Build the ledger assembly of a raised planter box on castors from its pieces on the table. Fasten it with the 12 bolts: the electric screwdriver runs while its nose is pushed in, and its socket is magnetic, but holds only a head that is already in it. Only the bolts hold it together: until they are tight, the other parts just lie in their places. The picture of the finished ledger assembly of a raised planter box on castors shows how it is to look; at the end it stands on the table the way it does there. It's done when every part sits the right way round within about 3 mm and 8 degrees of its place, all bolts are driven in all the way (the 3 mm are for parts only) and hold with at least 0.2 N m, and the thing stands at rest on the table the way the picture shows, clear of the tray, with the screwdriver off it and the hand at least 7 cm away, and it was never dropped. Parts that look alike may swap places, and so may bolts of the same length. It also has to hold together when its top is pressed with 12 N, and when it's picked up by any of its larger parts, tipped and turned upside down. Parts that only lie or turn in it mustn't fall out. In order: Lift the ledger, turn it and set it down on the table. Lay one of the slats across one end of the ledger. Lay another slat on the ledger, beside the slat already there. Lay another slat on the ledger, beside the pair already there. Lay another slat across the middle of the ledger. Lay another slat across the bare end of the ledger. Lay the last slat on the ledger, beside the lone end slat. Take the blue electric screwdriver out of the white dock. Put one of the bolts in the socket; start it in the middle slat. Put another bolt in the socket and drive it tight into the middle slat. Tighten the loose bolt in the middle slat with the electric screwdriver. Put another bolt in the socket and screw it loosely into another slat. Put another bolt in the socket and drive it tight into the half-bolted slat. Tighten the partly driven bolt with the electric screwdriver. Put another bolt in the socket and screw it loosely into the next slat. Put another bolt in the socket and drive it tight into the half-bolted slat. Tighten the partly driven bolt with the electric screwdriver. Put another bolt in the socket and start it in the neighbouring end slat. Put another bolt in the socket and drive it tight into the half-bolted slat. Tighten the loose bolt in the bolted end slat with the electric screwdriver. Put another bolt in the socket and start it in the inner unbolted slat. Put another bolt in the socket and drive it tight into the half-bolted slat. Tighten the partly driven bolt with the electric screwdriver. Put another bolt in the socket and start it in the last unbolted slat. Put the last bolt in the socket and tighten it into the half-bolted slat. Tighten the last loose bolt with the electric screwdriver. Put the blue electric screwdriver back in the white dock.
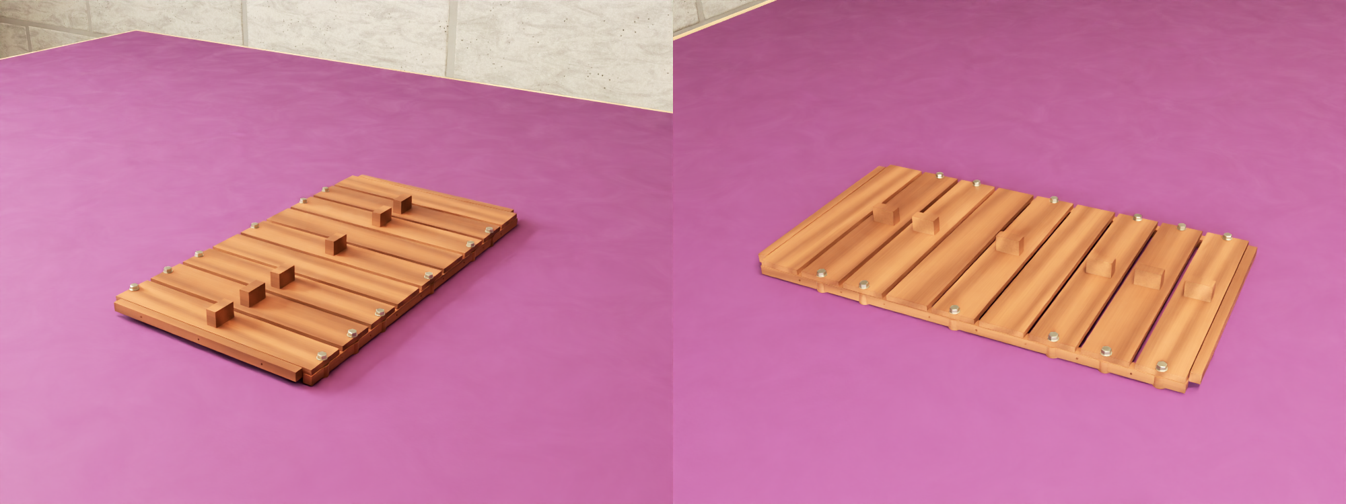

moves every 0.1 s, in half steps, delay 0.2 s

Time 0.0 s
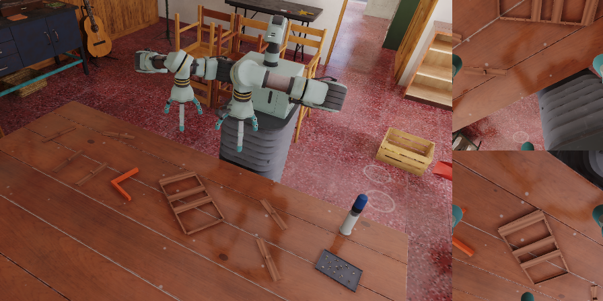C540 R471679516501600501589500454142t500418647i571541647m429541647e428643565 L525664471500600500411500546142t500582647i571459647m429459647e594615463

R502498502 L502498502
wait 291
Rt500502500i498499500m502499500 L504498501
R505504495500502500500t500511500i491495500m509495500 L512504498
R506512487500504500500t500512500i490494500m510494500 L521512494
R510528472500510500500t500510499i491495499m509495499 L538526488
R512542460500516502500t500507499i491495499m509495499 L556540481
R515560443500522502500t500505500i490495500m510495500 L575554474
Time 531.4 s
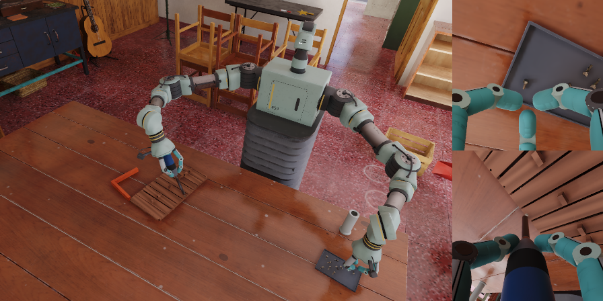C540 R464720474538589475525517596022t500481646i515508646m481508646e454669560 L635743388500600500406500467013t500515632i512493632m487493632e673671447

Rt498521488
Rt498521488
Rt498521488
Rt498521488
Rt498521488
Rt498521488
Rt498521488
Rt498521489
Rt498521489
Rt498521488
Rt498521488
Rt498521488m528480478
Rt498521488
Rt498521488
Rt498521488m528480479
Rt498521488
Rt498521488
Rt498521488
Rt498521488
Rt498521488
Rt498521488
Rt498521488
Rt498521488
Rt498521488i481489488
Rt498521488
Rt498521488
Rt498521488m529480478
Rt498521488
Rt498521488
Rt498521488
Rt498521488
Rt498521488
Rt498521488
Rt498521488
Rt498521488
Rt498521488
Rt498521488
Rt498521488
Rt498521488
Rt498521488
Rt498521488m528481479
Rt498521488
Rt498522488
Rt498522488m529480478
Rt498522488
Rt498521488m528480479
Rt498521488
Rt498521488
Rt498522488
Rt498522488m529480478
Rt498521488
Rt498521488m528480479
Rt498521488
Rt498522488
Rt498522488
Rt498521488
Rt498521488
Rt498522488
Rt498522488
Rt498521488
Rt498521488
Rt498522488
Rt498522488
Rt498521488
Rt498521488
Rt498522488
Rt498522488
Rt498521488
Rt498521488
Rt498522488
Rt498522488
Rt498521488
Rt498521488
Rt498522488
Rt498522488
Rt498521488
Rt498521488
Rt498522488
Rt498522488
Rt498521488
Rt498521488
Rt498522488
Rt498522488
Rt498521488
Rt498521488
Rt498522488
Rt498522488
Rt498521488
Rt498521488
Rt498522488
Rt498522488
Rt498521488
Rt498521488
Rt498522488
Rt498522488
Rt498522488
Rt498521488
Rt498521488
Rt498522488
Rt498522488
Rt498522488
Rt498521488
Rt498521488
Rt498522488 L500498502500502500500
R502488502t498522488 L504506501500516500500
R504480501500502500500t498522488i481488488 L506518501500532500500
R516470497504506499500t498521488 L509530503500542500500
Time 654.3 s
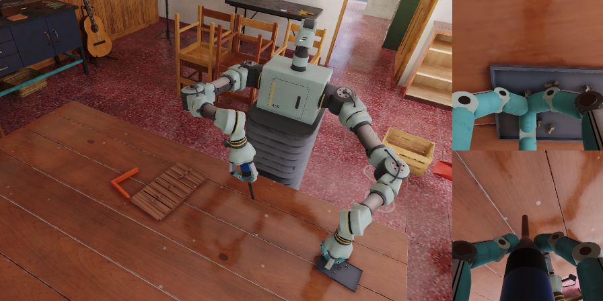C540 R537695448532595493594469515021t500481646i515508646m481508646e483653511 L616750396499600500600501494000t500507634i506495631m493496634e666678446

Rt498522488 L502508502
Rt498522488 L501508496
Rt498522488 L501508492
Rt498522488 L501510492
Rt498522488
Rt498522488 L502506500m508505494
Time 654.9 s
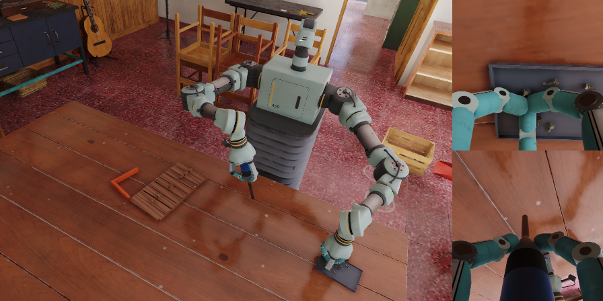C540 R537695448532595493594469515021t500481646i515508646m481508646e483653511 L616750396499600500600501494000t500507633i506495631m493496634e665678445

Rt498522488 Lt500497498i497503498m504504497
Rt498522488 Lt500502500i501501500m499500499
Rt498522488 L502506502t500506500i503499501m496499500
Rt498522488 Lm496498501
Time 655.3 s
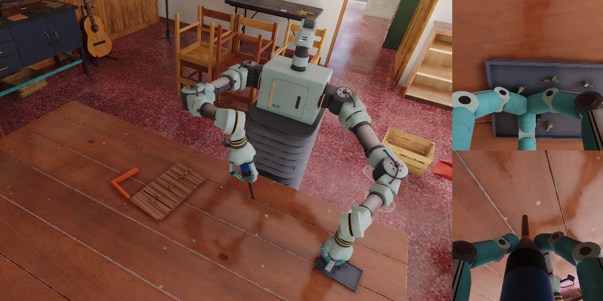C540 R537695448532595493594469515021t500481646i515508646m481508646e483653511 L616750395500600500600500494000t500506632i506495631m495496632e664678445

Rt498522488 Lt500505501
Rt498522488 Lt500502502i501500502m498499502
Rt498522488 Li501500501m499500501
Rt498522488 Lt500499500i498502499m502502499
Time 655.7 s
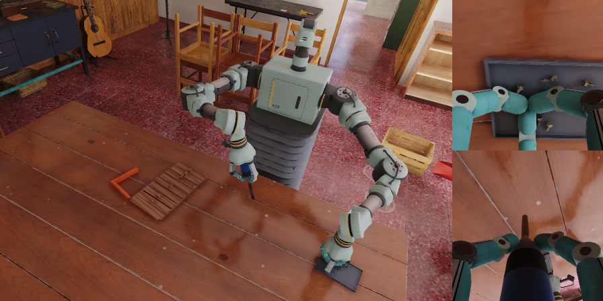C540 R537695447532595493594469515021t500481646i515508646m481508646e483653511 L616751394500600500600500494003t500510631i508495631m493495631e664678445

Rt498522488 Lt500497498i496503497m505503497
Rt498522488 Lt500496498i495503496m505503496
Rt498522488
Rt498522488
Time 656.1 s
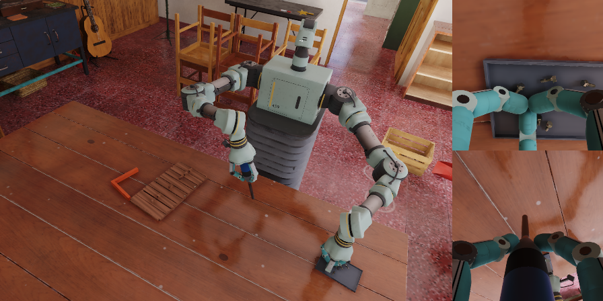C540 R537695447532595493594469515021t500481646i515508646m481508646e483653511 L616751394500600500600500494001t500509631i507496631m493496631e664678445

Rt498522488 Lm505503497
Rt498522488
Rt498522488 Li495503497
Rt498522488
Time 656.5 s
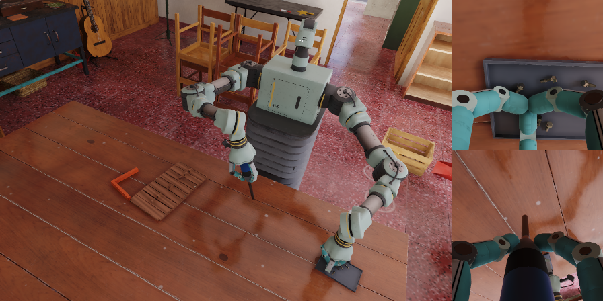C540 R537695447532595493594469515021t500481646i515508646m481508646e483653511 L616751394500600500600500494000t500508630i507496630m493497630e664679445

Rt498522488
Rt498522488
Rt498522488
Rt498522488
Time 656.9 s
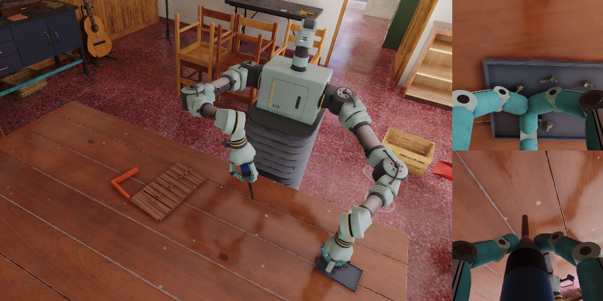C540 R537695447532595493594469515021t500481646i515508646m481508646e483653511 L616751394500600500600500494000t500508630i507496630m493497630e664679445

Rt498522488
Rt498522488
Rt498522488
Rt498522488
Rt498522488
Rt498522488
Rt498522488
Rt498522488
Rt498522488
Rt498522488
Rt498522488
Rt498522488
Rt498522488
Rt498522488
Rt498522488
Rt498522488
Rt498522488
Rt498522488 Lt500499500i497502499m502500499
Rt498522488 Lt500503501i501499501m498498501
Rt498522488 Lt500505502i504498502m495496502
Rt498522488 Li505497502
Rt498522488 Lt500505503i506497503m495497503
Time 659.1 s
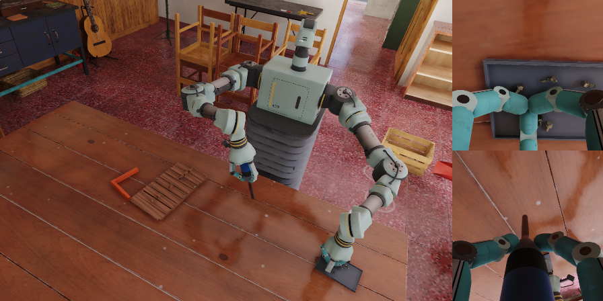C540 R537695448532595493594469515021t500481646i515508646m481508646e483653511 L616751395500600500600500494001t500509630i507496630m493497630e664679445

Rt498522488 Lt500505503i506497503m495497503
Rt498522488 Lt500505503i505497503m495497503
Rt498522488 Lt500506503i506496503m495497503
Rt498522488 L501502504m495497503
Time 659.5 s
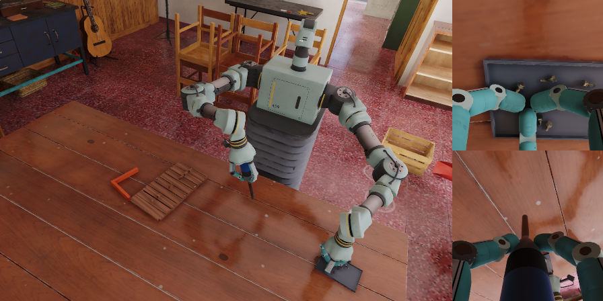C540 R537695448532595493594469515021t500481646i515508646m481508646e483653511 L616751394500600500600500494009t500513631i511494631m489494631e664678445

Rt498522488 L501496504i505497503
Rt498522488 L500488502500502500500t500504503
Rt498522488 L496476501500508500500t500503502m497498502
Rt498522488 L488464498500522500500t500501501i501499501
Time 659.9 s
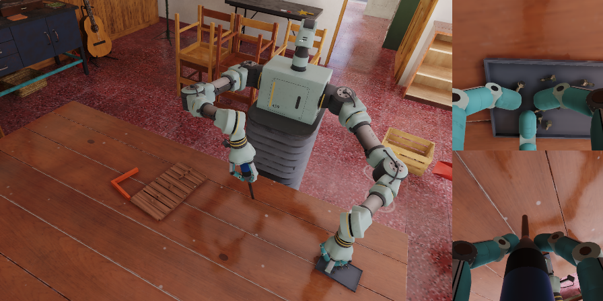C540 R537695447532595493594469515021t500481646i515508646m481508646e483653511 L616750394500600500600500494016t500516633i514492633m486492633e664678445

Rt498522488 L477454494500540500500t500498499i498501499m502501499
Rt498522488 L464456488500562500500t500497498i497502498
Rt498522488 L454462481500574500500
R499496504t498522488 L454476481500574500500
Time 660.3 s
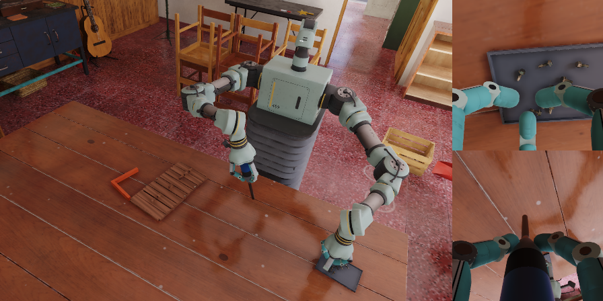C540 R537695447532595493594469515021t500481646i515508646m481508646e483653511 L614745393500600500598500479019t500517634i515491634m485491634e663675444

Rt498522488 L463488484498562500500t500499500
Rt498522488 L478500491498542500500
Rt498522488 L489504498498524500500
Rt498522488 L496504503
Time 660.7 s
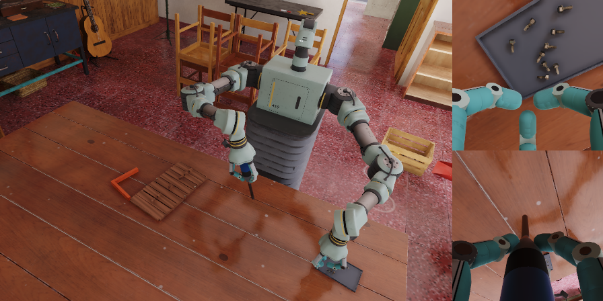C540 R537695447532595493594469515021t500481646i515508646m481508646e483653511 L606742390500600500581500441015t500515633i514492633m486492633e655672442

Rt498522488
Rt498522488m528482479 L498498502
Rt498522488 L498496502
Rt498522488
